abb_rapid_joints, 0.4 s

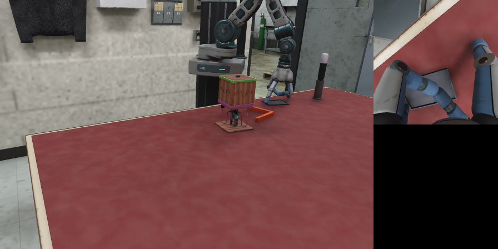R joints -41 -38 34 126 -1 23 24, 234 404 779, -3 -4 -100, 57 82 -5, 0, tips 0 -7 127, 97 0 156, 0 7 127, -100 0 155. Torso joints 588. Base. Camera 1744 328 1169, -90 -25 -36, -27 96 2
MoveAbsJ [-41.5,-37.7,33.9,126.2,-1.4,22.6,24.4], vmax, fine, tool0;
g_MoveTo 0.0;
Set_thumb [0.0,-6.8,126.5];
Set_index [97.2,0.0,156.2];
Set_middle [0.0,6.9,126.5];
Set_ring [-99.5,0.0,154.5];
Set_torso [588.5];
Set_base [0.0,0.0,0.0];

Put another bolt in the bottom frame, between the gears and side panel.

MoveAbsJ [-36.4,-39.5,21.6,137.4,-1.2,23.3,23.5], vmax, fine, tool0;
Set_thumb [0.0,-5.0,125.1];
Set_index [97.1,0.0,156.3];
Set_middle [0.0,4.3,124.4];
Set_ring [-97.0,0.0,155.9];
Set_base [-0.2,0.0,0.0];
